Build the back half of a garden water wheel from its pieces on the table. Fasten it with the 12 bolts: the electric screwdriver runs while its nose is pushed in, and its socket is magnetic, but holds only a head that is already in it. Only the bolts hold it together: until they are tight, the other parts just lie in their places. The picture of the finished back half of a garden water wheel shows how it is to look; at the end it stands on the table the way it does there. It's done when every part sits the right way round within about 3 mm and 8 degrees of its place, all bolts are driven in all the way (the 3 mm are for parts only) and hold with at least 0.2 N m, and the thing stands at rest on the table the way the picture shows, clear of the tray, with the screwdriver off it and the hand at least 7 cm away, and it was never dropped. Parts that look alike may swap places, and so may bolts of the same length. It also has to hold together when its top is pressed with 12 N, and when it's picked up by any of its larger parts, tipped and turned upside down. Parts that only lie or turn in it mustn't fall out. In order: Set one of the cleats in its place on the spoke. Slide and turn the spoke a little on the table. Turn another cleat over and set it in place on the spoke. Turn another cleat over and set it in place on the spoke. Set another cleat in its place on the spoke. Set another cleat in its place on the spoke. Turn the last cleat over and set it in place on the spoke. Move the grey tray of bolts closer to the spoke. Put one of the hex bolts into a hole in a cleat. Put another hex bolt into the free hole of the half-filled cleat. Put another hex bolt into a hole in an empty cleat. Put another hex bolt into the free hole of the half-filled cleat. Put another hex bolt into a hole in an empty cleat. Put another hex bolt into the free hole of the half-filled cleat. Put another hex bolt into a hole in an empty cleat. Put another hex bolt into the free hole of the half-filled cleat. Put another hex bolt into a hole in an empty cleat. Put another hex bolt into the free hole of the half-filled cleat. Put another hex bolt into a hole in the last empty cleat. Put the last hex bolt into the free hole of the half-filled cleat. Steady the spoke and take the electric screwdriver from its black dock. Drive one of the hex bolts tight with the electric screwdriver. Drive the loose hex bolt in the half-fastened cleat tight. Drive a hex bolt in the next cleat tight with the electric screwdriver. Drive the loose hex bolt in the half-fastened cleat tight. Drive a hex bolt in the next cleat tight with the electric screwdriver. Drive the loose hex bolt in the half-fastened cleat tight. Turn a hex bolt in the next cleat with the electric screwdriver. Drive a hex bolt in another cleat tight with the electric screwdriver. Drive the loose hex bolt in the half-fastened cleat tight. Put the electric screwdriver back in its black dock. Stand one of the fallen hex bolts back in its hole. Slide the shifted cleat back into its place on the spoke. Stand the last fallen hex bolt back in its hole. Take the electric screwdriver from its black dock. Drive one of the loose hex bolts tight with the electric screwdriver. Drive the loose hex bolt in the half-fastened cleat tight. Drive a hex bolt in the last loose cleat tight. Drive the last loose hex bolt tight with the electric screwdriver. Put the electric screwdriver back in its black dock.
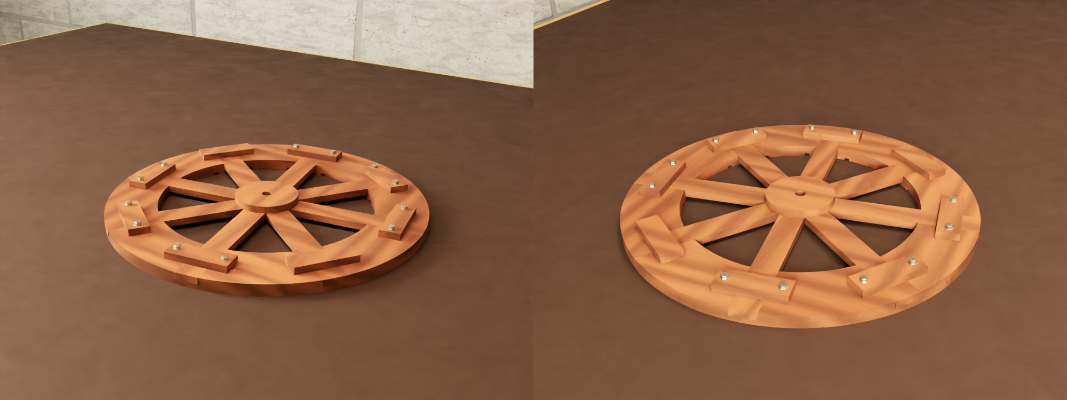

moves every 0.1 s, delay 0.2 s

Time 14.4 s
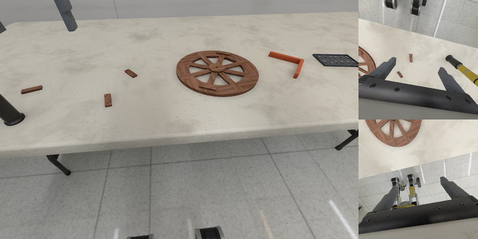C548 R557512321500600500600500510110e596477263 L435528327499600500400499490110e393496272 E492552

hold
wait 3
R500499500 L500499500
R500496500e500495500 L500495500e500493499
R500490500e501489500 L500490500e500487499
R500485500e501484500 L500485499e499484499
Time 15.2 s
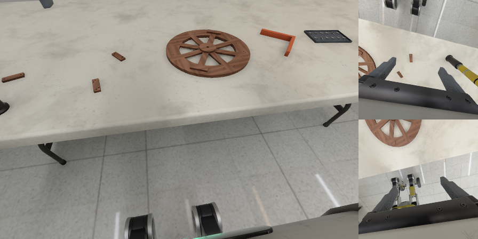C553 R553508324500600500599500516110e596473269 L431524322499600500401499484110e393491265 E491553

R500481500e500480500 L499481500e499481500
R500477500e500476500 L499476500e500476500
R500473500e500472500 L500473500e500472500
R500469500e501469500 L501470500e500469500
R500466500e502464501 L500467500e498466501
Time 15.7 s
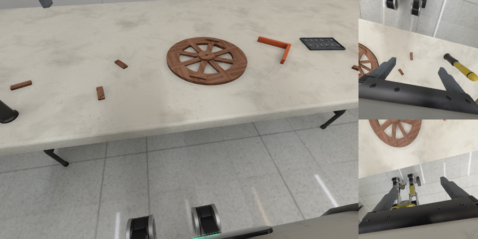C553 R555506324500600500599500516110e597469269 L433521322499600500401500485110e395487265 E491553

R500465500e504460502 L500465500e496463501
R500465500e507457503 L500464500e494460503
R500465500e510453504 L500464500e492459504
R500465500e512451504 L500466500e489458505
R500467500e515449505 L500467500e487458506
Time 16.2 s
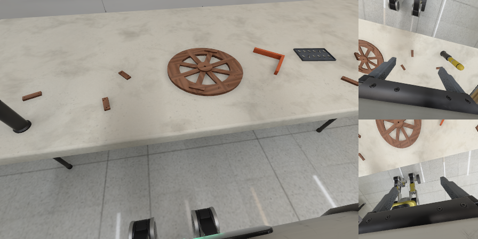C553 R555498324500600500599500516110e593467268 L433514323500600501401500485110e397483265 E491553

R499470500e518448506 L501470501e485459508
R500473501e520449507 L500473501e483461508
R500477501e522451507 L500477500e481464508
R500482501e522454507 L500481500e480468509
R500487500e522460507 L500487501e480473509
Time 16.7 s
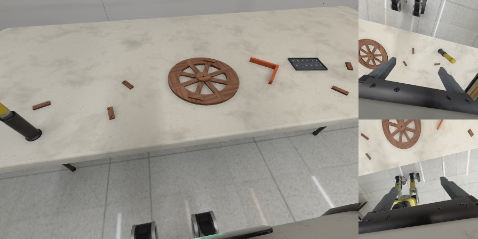C554 R554496326499600500599500517110e592466270 L432511324500600501401500484110e399481265 E491553

R500492500e521467507 L500492501e481479508
R499497501e519475507 Le484486507
Re515482506 Le487491506
Re510488504 Le491495504
hold
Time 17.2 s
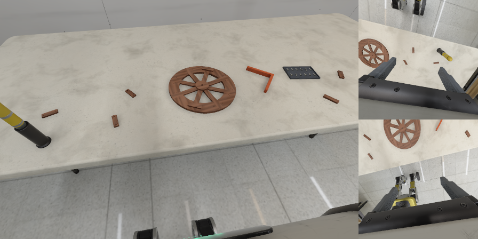C553 R554505326500600500599500517110e596471271 L432520323499600500401500484110e395488265 E491553

hold
hold
hold
hold
hold
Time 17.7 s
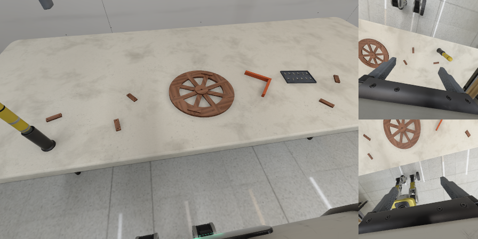C553 R556509322500600500599500516110e599473267 L434524320499600500401500485110e395491263 E491553

hold
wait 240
R499500500 L499500499 B500500505
R496500502500499500500 L496500497500499500500 B500500512
R491500504500498500500 L492500495500498500500 B500500520
R489500505500497500500 L489500493500497500500 B500500527
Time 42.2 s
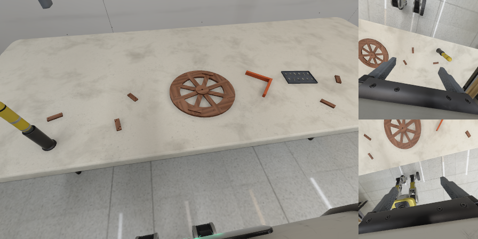C553 R553509323500600500598500519110e597473268 L431524318499600500402499482110e394491261 E491553

R488500506500496500500 L488500492500496500500 B500500535
R488500506500497500500 L489500491500497500500 B500500542
R487499505500497500500 L489500492500497500500 B500500548
R488500504500497500500 L489500492500497500500 B500500554
R489500504500497500500 L490500492500497500500 B500500560
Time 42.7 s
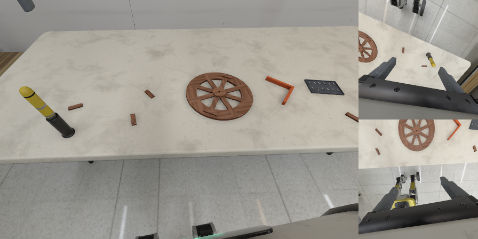C553 R548509332500600499596500527110e595472280 L427525316499600500404499473110e393494257 E491553

R490500504500497500500 L491500492500497500500 B500500565
R490500504500497500500 L492500493500497500500 B500500570
R491500503501498500500 L493500494 B500500573
R493500503501498500500 L494500494500498500500 B500500576
R495500502 L495500495 B500500579
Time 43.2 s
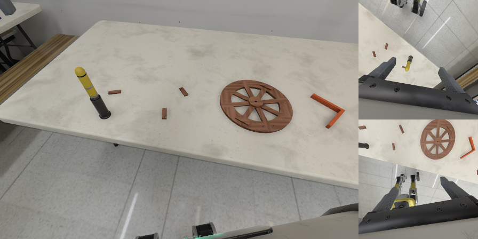C553 R535510334500600500594500534110e584471283 L415525310499600501406499467110e384496250 E491553

R495500502500499500500e499503506 L495500496500499500500 B500500581
R495500501 L496500497499499500500 B500500582
B500500582
R499500500 B500500581
B500500580
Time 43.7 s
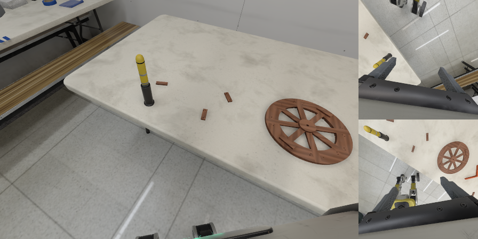C553 R531509333500600500593500537110e584471283 L412524305499600500407499463110e384495248 E491553

R501500499 L501500501 B500500578
R503500499 L502500502 B500500575
R505500498500501500500 L504499503500501500500 B500500571
R506500498 L505499504500502500500 B500500567
R507500498500502500500 L506500504500502500500 B500500562
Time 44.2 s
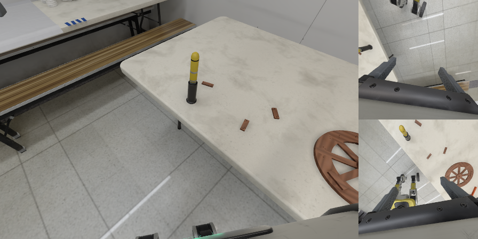C553 R532509333500600500593500536110e583471282 L412525307500600500407500464110e382496249 E491553

R508500497e504498493 L506500505500502500500 B500500557
R509500497500502501500 L507500506500502500500 B500500551
R509500496500503500500 L508500507500502500500 B500500545
R510500496500503500500 L510500508500503500500 B500500538
R511500496500503500500 L510500508501503500500 B500500531
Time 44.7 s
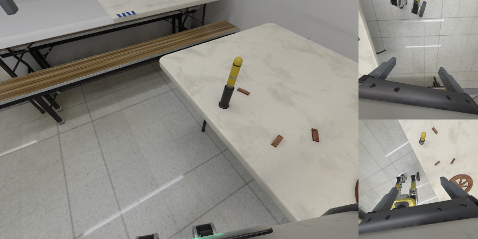C553 R542510330500600499596500528110e589472277 L421525313500600500404500472110e387495256 E491553

R512500495500503500500 L511500508501503500500 B500500523
R512500494500503500500 L511500508500503500500e509494508 B500500515
R513500494500503500500 L512500508499504500500 B500500508
R513500495500503500500 L512499508500504500500
R511500495500503500500 L510500507
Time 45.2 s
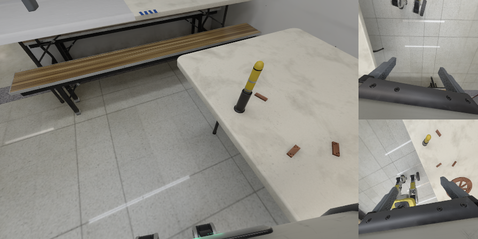C553 R552508326500600500598500519110e595471272 L429523321500600500402500482110e391491263 E491553

R507500496500502500500 L507500505500502500500
R504500498500501500500 L503500503
hold
L500500500
hold
